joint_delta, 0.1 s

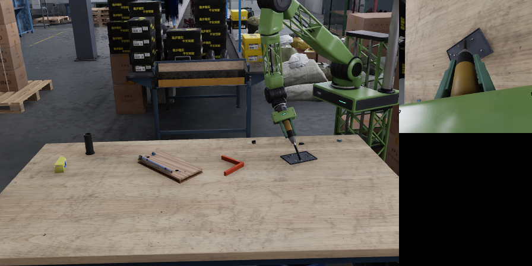R joints -10 50 139 112 47 7, 592 265 94, 3 70 -72, 94 -27 -22, 34. Torso joints 700. Base. Camera 1671 1803 845, -34 -87 -37, -93 38 -3

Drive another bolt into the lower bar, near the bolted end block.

R497498498499490551489
